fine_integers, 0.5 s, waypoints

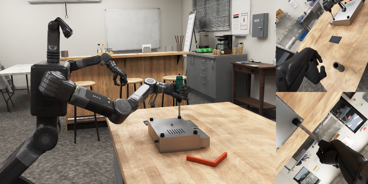R 728 -60 973, 63 -77 -10, 75 64 -18, 0, tips 37 65 102, 19 34 73, 6 33 73, -9 28 69, -21 27 68. L 420 434 964, 0 -1 -100, -87 49 0, 4, tips 17 -33 107, 18 -61 108, 6 -43 74, -10 -40 66, -21 -39 59. Base. Camera 179 -1571 1303, 17 97 -19, 98 -18 -4
72831,-6016,97349,5995,16236,-7979,0,3661,6533,10168,1937,3422,7296,550,3263,7253,-879,2801,6884,-2086,2749,6809,41999,43391,96403,15820,-27102,87,372,1721,-3329,10658,1827,-6062,10831,605,-4341,7409,-970,-4011,6585,-2103,-3934,5919,0,0,0

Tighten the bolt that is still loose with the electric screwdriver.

72801,-6112,96474,5959,16396,-7968,0,3413,7036,9838,2214,4428,5309,614,4471,5566,-1077,4250,5149,-2195,4054,4516,41998,43396,96412,15822,-27105,90,366,1712,-3336,10657,1825,-6043,10819,588,-4400,7344,-976,-4009,6577,-2180,-3930,5810,12,-38,-1
